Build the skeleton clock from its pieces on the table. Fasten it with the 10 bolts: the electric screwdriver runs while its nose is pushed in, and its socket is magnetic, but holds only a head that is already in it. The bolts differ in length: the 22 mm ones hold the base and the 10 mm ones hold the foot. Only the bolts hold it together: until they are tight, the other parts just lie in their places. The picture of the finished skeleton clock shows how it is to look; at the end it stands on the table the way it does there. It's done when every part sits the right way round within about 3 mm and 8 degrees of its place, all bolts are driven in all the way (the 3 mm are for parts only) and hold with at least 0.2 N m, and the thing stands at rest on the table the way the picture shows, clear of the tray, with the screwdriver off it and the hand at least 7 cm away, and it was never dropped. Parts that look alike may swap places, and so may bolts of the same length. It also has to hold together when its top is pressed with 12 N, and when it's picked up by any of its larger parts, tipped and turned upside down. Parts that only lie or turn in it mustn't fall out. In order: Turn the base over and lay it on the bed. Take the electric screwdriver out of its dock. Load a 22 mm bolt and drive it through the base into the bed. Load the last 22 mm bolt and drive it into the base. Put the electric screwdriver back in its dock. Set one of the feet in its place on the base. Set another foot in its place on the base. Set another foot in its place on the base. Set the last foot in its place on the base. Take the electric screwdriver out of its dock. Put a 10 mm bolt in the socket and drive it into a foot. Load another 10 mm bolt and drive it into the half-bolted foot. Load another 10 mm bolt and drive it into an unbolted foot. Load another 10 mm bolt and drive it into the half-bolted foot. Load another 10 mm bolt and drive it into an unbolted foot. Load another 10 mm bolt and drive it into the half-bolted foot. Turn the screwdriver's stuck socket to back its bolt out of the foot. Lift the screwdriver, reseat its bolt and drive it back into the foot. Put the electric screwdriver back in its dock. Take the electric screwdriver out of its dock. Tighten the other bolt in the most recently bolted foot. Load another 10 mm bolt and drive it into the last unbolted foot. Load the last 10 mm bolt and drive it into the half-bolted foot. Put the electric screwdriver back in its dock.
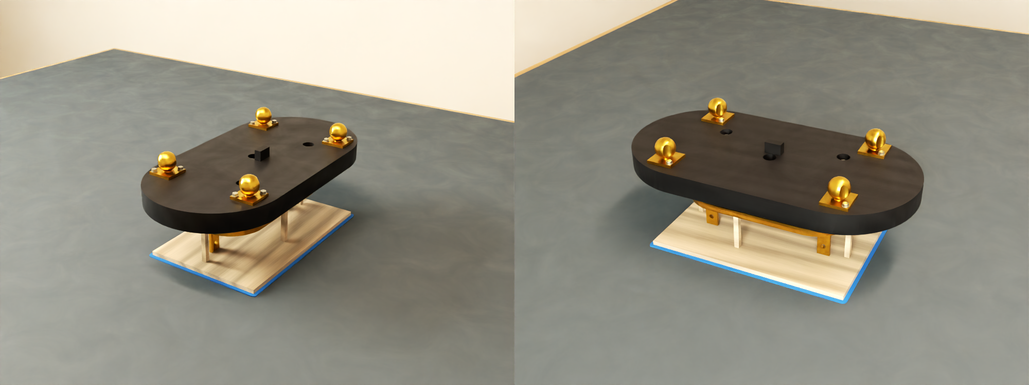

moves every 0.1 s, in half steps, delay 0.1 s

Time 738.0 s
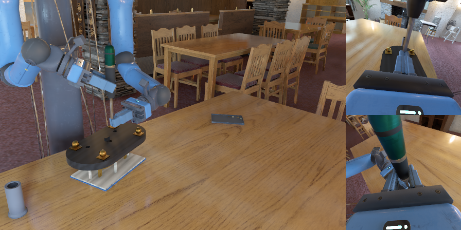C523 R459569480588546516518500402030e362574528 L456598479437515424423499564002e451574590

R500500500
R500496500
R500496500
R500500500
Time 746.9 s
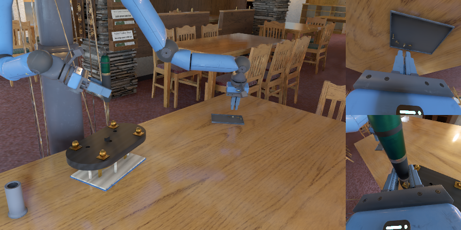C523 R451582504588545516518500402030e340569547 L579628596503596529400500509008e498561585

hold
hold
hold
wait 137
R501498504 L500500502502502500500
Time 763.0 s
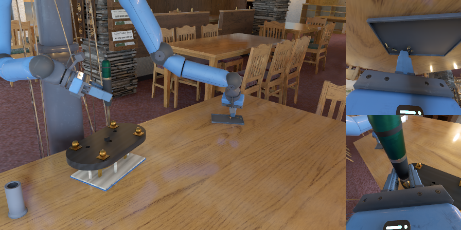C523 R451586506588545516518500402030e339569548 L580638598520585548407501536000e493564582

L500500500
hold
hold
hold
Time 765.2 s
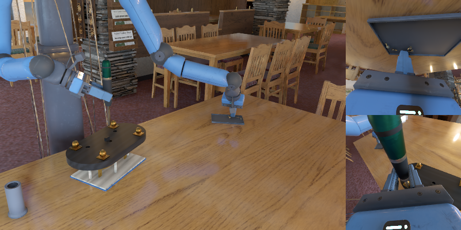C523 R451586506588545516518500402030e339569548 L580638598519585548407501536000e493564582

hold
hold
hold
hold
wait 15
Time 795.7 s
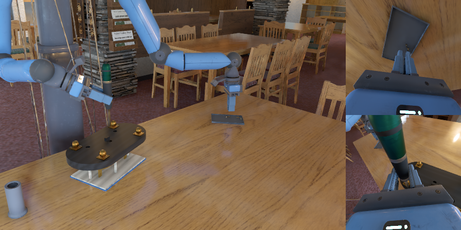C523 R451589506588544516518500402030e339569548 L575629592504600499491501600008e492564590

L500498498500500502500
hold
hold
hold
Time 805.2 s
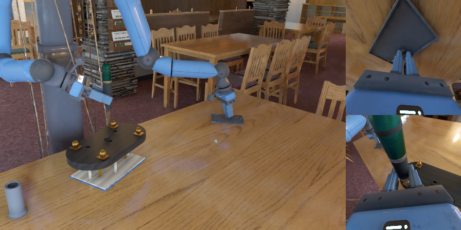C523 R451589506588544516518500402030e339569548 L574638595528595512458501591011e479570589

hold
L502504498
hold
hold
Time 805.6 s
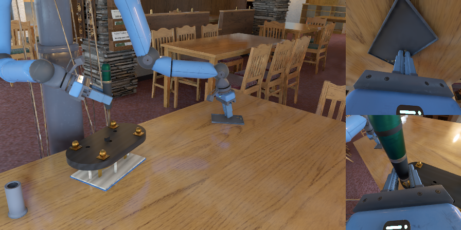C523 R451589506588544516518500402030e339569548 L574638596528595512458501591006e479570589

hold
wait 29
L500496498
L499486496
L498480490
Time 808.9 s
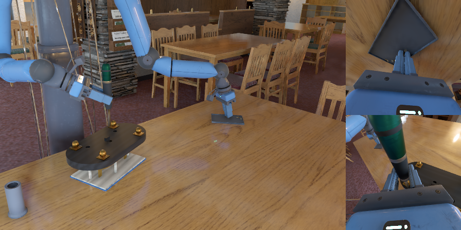C523 R451589506588544516518500402030e339569548 L574638595528595512458501591006e478570589

L494482485500498500500
L493490479500496500500
L494502475500496500500
L499510482
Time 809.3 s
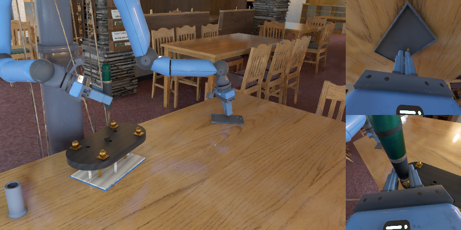C523 R451589506588544516518500402030e339569548 L573634592528595512457501590006e477570588

L503516493500498500500
L506516499
L506516499500500500514
L504510499500500500504
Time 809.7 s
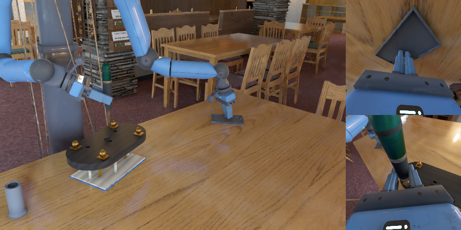C523 R451589506588544516518500402030e339569548 L573638590528595512456502590006e477570588

hold
L502502498497500507500
L502502498494500515500
L504504497489500524500
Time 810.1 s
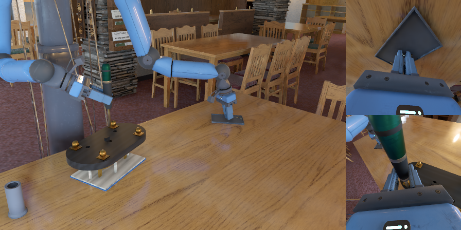C523 R451589506589544516518500402030e339569548 L573638590525596511456501590010e479570588

L504504497486500528500
L504502497486500528500
L502500498489500524500
L501502496494500515500
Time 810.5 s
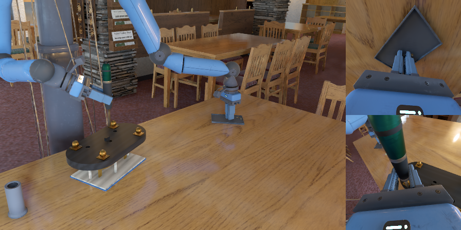C523 R451589506588544516518500402030e339569548 L574639590505600501455501590010e491565589

L499504496497500507500
L502502498498500502500
hold
hold
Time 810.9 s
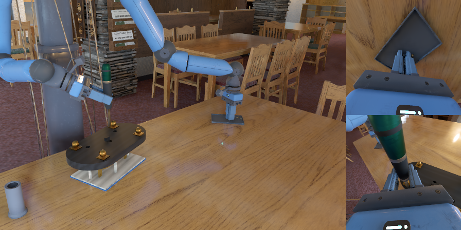C523 R451589506588544516518500402030e339569548 L574639590500600499455501590010e496562590

L500502498500500500490
hold
hold
hold
hold
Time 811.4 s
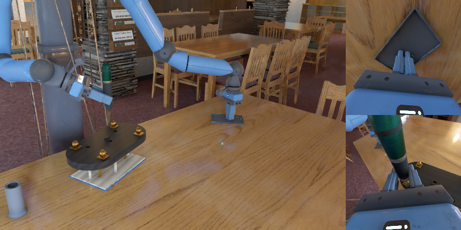C523 R451589506588544516518500402030e339569548 L574639590500600499455501590006e496562590

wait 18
L502502500500500500514
L502502500500500500504
L502500498
L500488498
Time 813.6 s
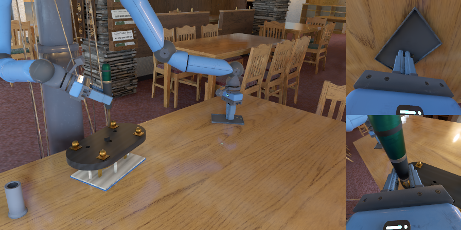C523 R451589506588544516518500402030e339569548 L574639590500600498455501590008e496562590

L500474498
L502464498
L502458498
L502464498
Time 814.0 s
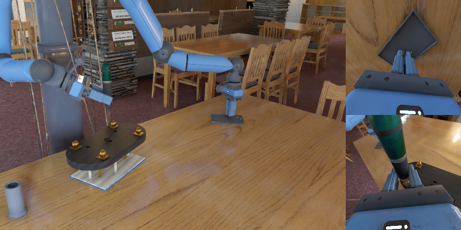C523 R451589506588544516518500402030e339569548 L574633589500600498456502590010e494563590

L502474498
L500486498
hold
hold
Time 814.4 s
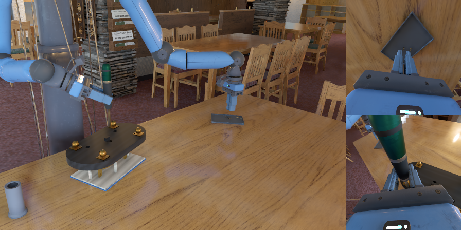C523 R451589506588544516518500402030e339569548 L574628589500600498456502590010e494564590

hold
hold
hold
hold
hold
hold
hold
hold
hold
hold
hold
hold
hold
hold
hold
hold
hold
hold
hold
hold
hold
L502500498
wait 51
L504498499500502500500
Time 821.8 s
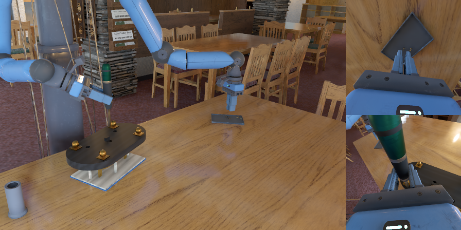C523 R451589506588544516518500402030e339569548 L574628589500600498456501590010e494563589

L509494503500508500500
L511490506500512500500
L513492506500516500500
L513500504500514500500
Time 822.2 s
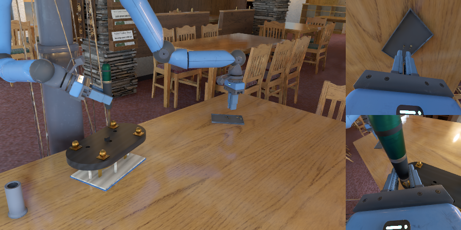C523 R451589506588544516518500402030e339569548 L575626590500600498462502592010e495563590

L510510500502510500500
L506512499
L502508498
hold
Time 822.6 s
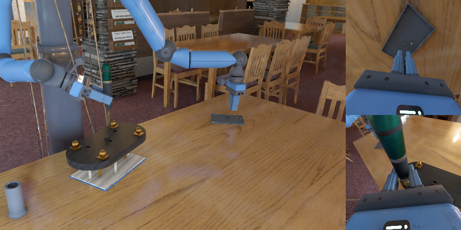C523 R451589506588544516518500402030e339569548 L577628591500600499468501595010e497562590

hold
hold
hold
hold
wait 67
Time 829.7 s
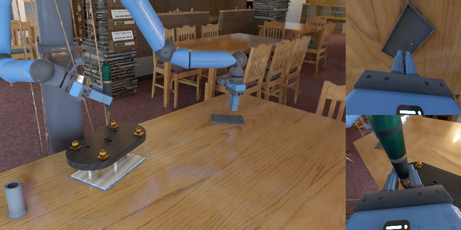C523 R451589506588544516518500402030e339569548 L577628591501600499468501595010e497562590

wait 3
L502504500
L502520500500502502500
L502536500
L502542498
L502538498
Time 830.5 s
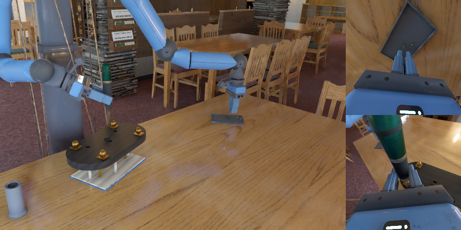C523 R451589506588544516518500402030e339569548 L577632591500600499468501595010e498561590

L502526498
L502516498
L502512498
L502510498
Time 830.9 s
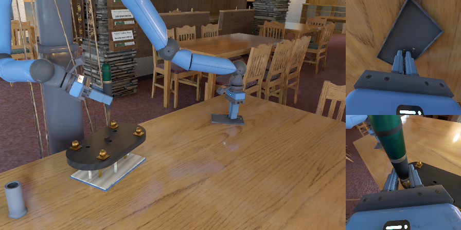C523 R451589506588544516518500402030e339569548 L577638591500600499468501595010e500560590

hold
hold
L500504498498500500490
hold
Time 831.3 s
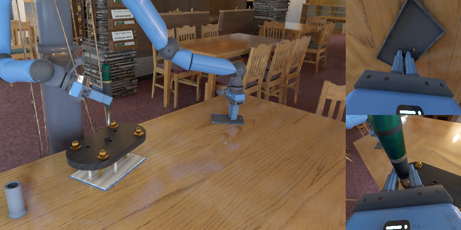C523 R451589506589544516518500402030e339569548 L577639591500600499468501595010e500560590

L500504498500500500500
hold
hold
hold
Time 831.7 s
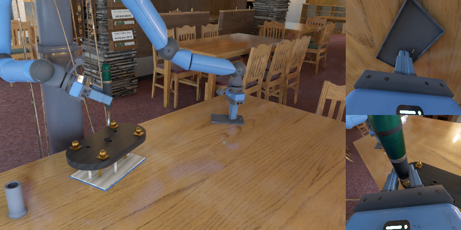C523 R451589506588544516518500402030e339569548 L577639591500600499468501595002e500560590

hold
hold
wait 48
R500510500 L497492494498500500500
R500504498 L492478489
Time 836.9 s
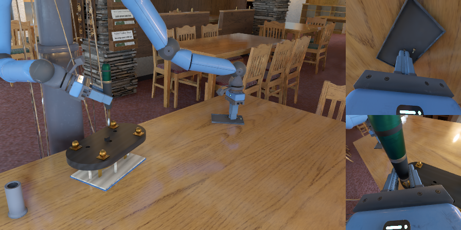C523 R451589506589544516518500402030e339569548 L577639591500600499468501595002e500560590

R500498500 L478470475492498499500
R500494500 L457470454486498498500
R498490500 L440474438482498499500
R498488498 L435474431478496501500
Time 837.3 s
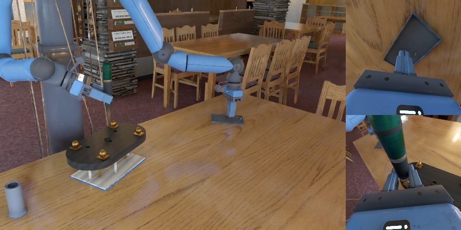C523 R451588506588545516518500402030e338569548 L572634585501600493468507594002e492565589

R500478498 L432474425476496504500
R500470500 L430474424477496506500
R501466496 L430472424477496508500
R502464486 L432468423477496510500
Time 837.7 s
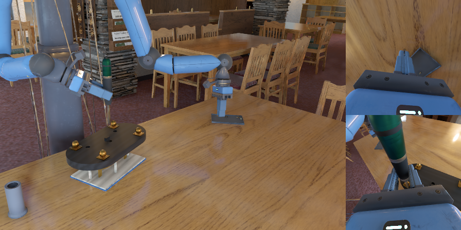C523 R451584506588545516518500402030e339569547 L558628569500597477465522591002e478570588

R506464473 L428468424476496512500
R510466460 L424470427476496514500
R511468452 L422472429478494515500
R512468448 L420470429479494519500
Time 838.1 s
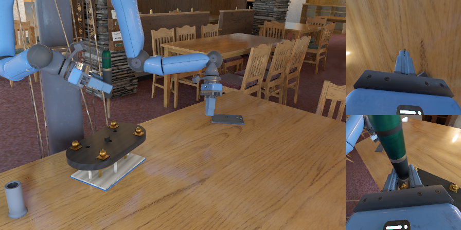C523 R453576500588545516518500402030e345571544 L542621553494592461460534585002e467573587

R512466450 L420470427477496522500
R513464452 L420472429479496523500
R513466453 L423474431480496525500
R513472455 L422474429480496525500
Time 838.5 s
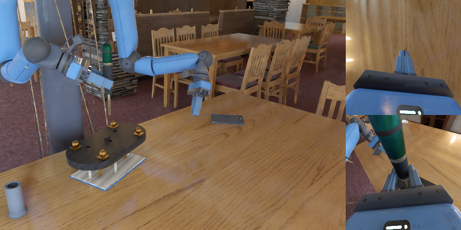C523 R456569489588545516518500402030e356574535 L525614537482583447451539578002e458574588

R511478464 L422478429480496527500
R508482472 L423480431482496529500
R505488483 L421480433483496533500
R501496492 L421480433483496533500
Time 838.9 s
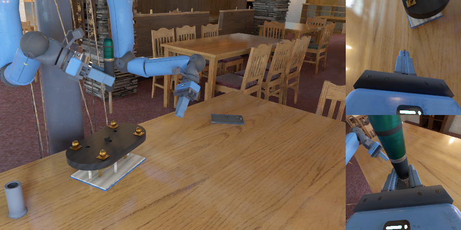C523 R458564481588545516518500402030e363574527 L508609522469570436441538571002e452574589

R499500496 L417480436485496535500
L413476434485496537500
L413474436485498537500
L416476438488500538500
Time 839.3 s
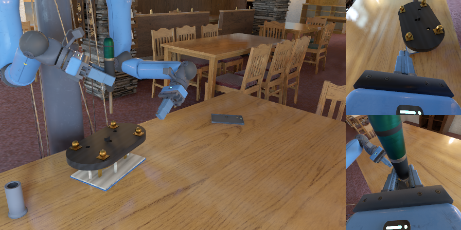C523 R458564479588545516518500402030e364574526 L490605507455552428430529565002e448574591

L420478439490500540500
L420480439490500540500
L424484443490500538500
L433488446491500536500
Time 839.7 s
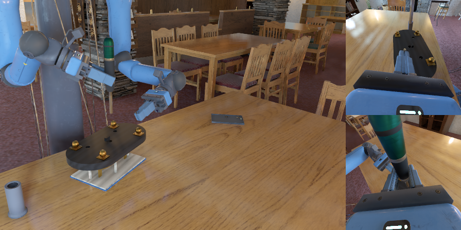C523 R458564479588545516517500402030e364574526 L473600494442531425424513564002e448574592

L446492452494500527500
L457496458496500517500
L467498467497500509500
L471500472
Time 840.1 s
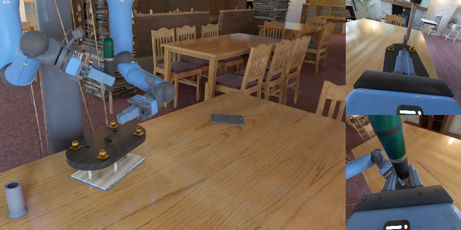C523 R458564479588545516517500402030e364574526 L460598483437516424423500564002e450574591

L479500479
hold
hold
hold
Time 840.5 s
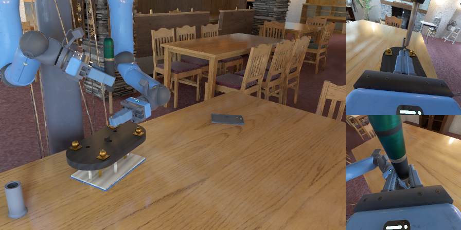C523 R458564479588545516517500402030e364574526 L456598479437514424423500564002e451574589

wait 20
R500500500
R500504500
R500506500
R500504500
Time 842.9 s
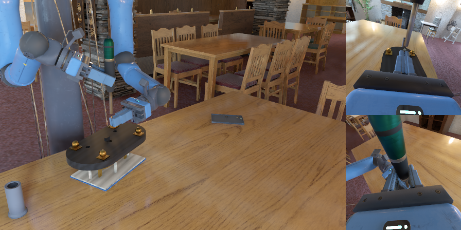C523 R459565479588545516517500402030e363574527 L456598479437514424423500564002e451574590

R500504500
R500504500
R500504502
R500502502
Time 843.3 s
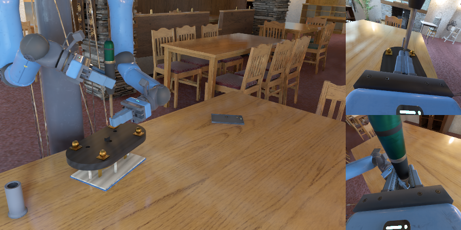C523 R459566479588545516517500402030e363574527 L456598479437514424423500564002e451574590

R500502502
R500502500
R500502500
hold
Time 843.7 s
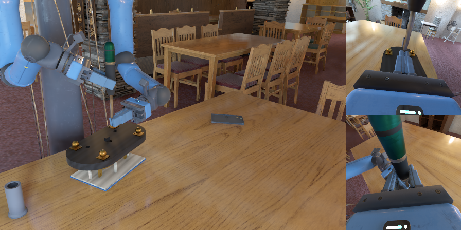C523 R459567479588545516517500402030e363574527 L456598479437514424423500564002e451574590

hold
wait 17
R500504502
R500508502
R500510500
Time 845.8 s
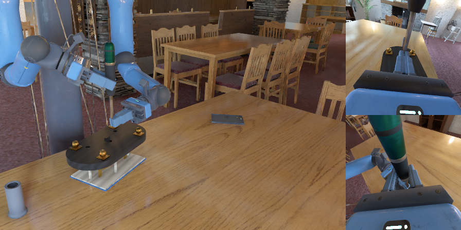C523 R459567479588545515517500402030e363574527 L456598479437515424423500564002e451574590

R500510500
R500512502
R500512502
hold
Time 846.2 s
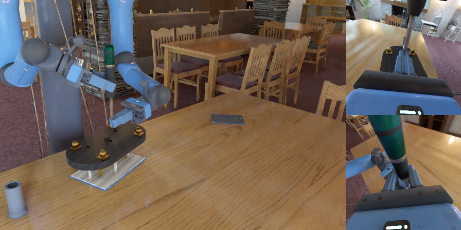C523 R459569479588545516518500402030e362574528 L456599479437515424423500564002e451574590

L500492500498500502500
hold
hold
hold
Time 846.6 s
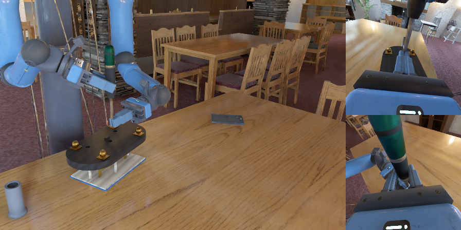C523 R459569479588545516518500402030e362574528 L456598479437515424423499564002e451574589

hold
R500498502
R500494502
R500496500
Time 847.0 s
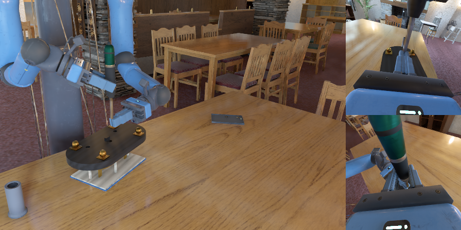C523 R459569479588545515517500402030e362574528 L456598479437515424423499564002e451574589

hold
hold
hold
hold
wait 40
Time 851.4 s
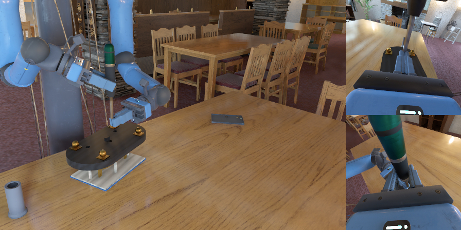C523 R459568479588545516517500402030e362574528 L456598479437515424423499564002e451574589

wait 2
L498498500500500500514
R498500502 L498498500500500500509
R498498502 L503498504
L515498518
L527498532
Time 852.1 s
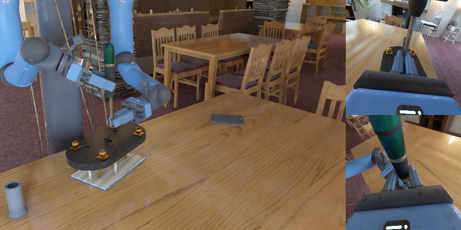C523 R459568479588545516517500402030e362574528 L457598479437515424423499564016e451574590

L538502539501500492500
L549504541503502481500
L560508551506502471500
L572512562508502460500
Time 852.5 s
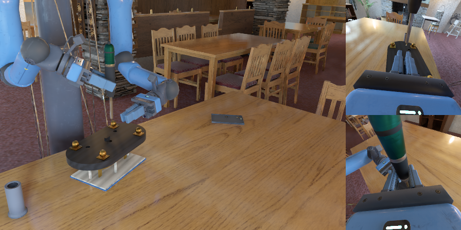C523 R459568479588545516518500402030e362574528 L466598488438522424423506564011e450574591

L576514571511502456500
R499498494 L578514575511502456500
R498502476 L578518575511504456500
R497506456 L578522575514508457500
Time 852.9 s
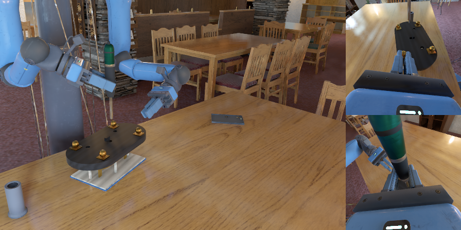C523 R459568478588545516518500402030e363574528 L483601504449545427429526566011e448574592

R497510444 L582522572516508459500
R499512438 L584522572516508459500
R500512435 L582522572516510461500
R500510437 L578522573517510463503
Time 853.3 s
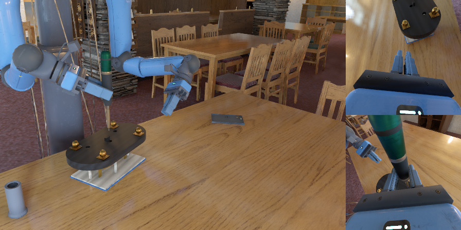C523 R458571466588545516518500402030e367574521 L500606520462567436443538573011e449574590

R499512443 L574522576519510465500
R499516454 L573524580519510467500
R499522470 L575524582519510469500
R499526482 L577522581522510470496
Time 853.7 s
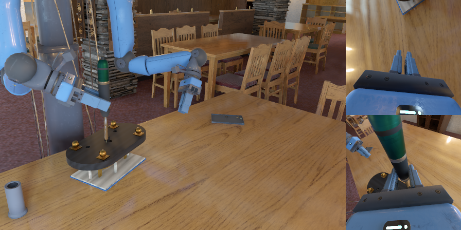C523 R459575454588545516518500402030e371573512 L517611536477582447459541582014e453574589

R499528492 L581518581522512474500
R498524498 L585516580523512476500
R498514500 L585518580523510478505
L583518580523508480500
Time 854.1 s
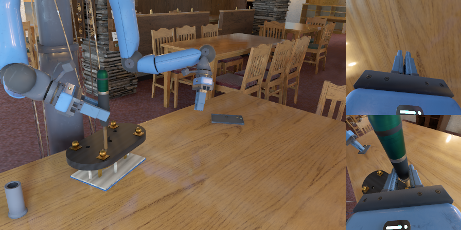C523 R458581452588545516518500402030e371572512 L534615554489592462473534590009e461574588

L581516579522508483500
L579516577522510486500
L574514576523508490500
L572514576521508491500
